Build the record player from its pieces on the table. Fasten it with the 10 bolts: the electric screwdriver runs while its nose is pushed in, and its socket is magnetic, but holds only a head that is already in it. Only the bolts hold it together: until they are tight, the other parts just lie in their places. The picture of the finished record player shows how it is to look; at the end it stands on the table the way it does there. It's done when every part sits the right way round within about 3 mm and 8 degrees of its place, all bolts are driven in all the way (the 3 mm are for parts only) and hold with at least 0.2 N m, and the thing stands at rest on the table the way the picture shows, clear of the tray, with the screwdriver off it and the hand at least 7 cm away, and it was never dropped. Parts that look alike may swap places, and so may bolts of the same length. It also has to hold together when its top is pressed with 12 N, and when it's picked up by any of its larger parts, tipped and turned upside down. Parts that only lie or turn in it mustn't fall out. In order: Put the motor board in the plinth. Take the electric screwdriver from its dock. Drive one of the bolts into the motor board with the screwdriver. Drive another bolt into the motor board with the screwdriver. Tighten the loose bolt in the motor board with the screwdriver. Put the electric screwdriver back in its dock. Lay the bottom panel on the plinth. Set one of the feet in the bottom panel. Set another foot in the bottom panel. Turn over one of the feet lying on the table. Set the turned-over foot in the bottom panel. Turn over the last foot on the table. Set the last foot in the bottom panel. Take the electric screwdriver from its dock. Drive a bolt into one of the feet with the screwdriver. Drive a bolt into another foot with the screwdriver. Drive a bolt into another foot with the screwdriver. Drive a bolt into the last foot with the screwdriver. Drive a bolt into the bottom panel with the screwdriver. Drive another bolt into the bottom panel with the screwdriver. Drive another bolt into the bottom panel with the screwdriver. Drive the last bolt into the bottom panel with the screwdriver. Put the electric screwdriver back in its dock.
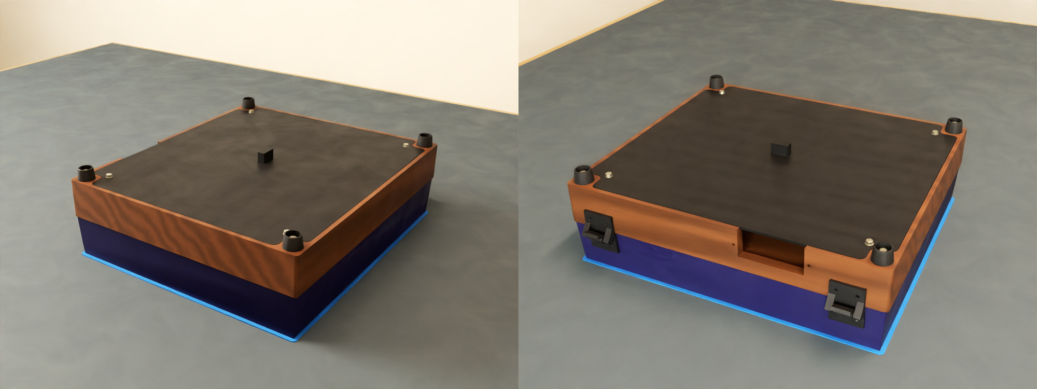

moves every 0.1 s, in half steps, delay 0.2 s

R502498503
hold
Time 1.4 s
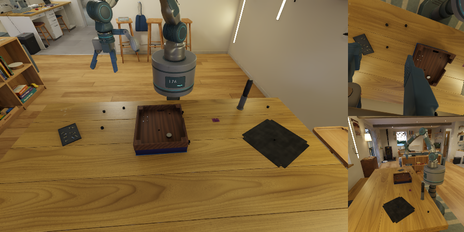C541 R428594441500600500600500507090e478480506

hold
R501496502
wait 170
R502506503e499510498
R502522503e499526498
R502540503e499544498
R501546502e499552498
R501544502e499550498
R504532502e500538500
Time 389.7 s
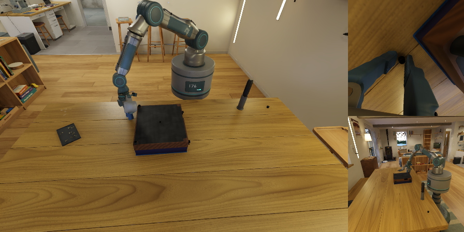C541 R437675439513597482554477419022e474537489

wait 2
R501498502
R501500502
R501502502
R501504502
R501504502
R501496502
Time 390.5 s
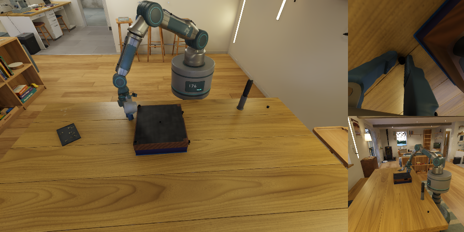C541 R437676439513597482554478419022e474538489

hold
hold
hold
hold
hold
hold
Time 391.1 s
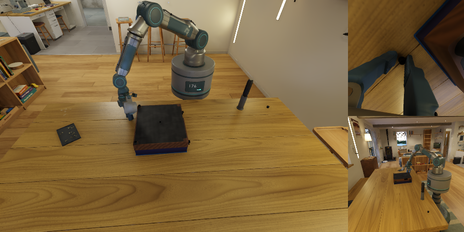C541 R437676439513597482554478419022e474538489

R501498502500500500488
hold
R502500503
hold
hold
R502500503500500500496
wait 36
R502498503
R502494503
R501486504
R501478502
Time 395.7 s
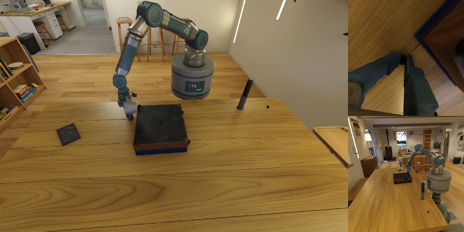C541 R437676439513597482554478419014e474538489

R501470502
R503464500
R502458503
R502454503
R501450502
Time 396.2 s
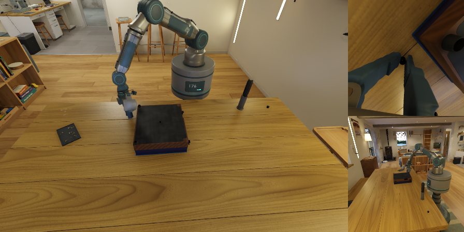C541 R437671439513597482554478419014e475534490

R501450502
R501452502
R501452502
R502452503
R500452503
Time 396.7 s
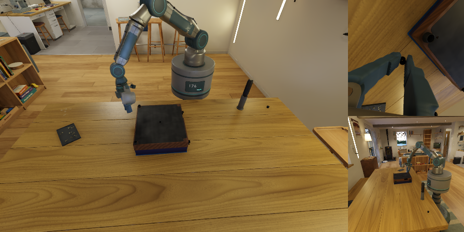C541 R437658439513597482554478419014e479525494

R501458504
R500464503
R504472502
R504478502
R503486500
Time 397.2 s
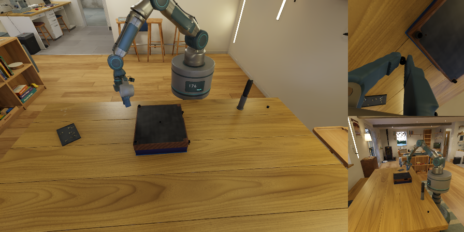C541 R437649439513597482554478419014e482520496

R501492502
hold
hold
hold
hold
hold
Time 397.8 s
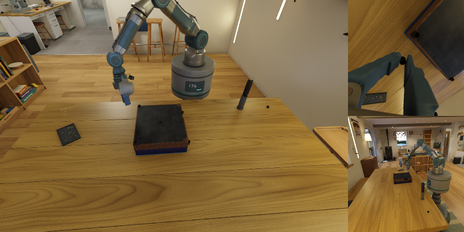C541 R437646439513597482554478419014e483519497

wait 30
R506498498
R511498494
R519496488
R523496485
R531496478
R538498474
R543498470
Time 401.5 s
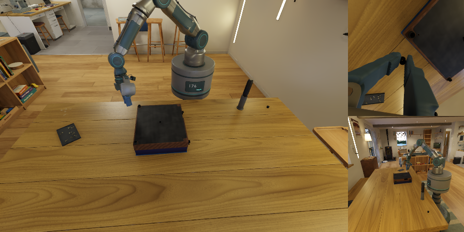C541 R440646436513598482554478419014e485518494

R544496469
R544496469
R544496469
R545496470
R545496470
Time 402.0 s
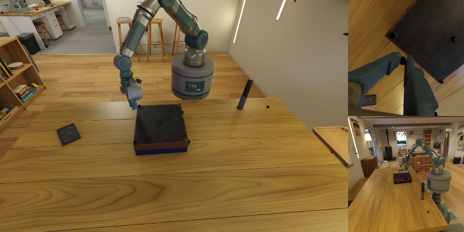C541 R450646429513598482554478419014e490517491

R545498470
R545500470
R545498470
R545498470
R547496469
